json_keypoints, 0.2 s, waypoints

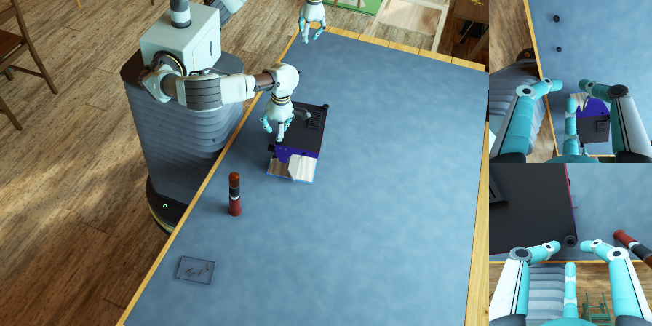R 449 -150 997, 0 0 -100, -52 -86 0, 37, tips 0 -27 147, 23 13 147, -23 13 147. L 403 294 1076, -1 0 -100, 88 48 -1, 31, tips 0 23 146, 20 -12 147, -20 -12 147. Base. Camera 713 -1063 2034, -24 57 -79, 92 40 1
{"right": {"points": [448.7, -150.7, 1117.0, 463.7, -125.7, 997.1, 434.0, -174.7, 996.9], "thumb": [0.0, -26.9, 146.8], "index": [22.9, 13.1, 146.6], "middle": [-23.1, 13.2, 146.7]}, "left": {"points": [404.1, 294.3, 1195.6, 425.6, 306.0, 1075.4, 381.1, 281.4, 1075.8], "thumb": [0.0, 23.5, 146.3], "index": [20.2, -11.6, 146.6], "middle": [-20.3, -11.7, 146.6]}, "base": [0.0, 0.0, 0.000]}

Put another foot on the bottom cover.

{"right": {"points": [447.5, -150.5, 1119.4, 462.2, -125.6, 999.4, 432.5, -174.6, 999.3], "thumb": [0.0, -26.7, 146.6], "index": [22.7, 13.6, 146.0], "middle": [-22.8, 13.1, 146.2]}, "left": {"points": [404.5, 294.2, 1195.6, 425.9, 305.9, 1075.4, 381.5, 281.3, 1075.8], "thumb": [0.0, 23.2, 146.4], "index": [20.0, -11.6, 146.0], "middle": [-20.1, -11.5, 146.1]}, "base": [-0.1, -0.1, 0.000]}
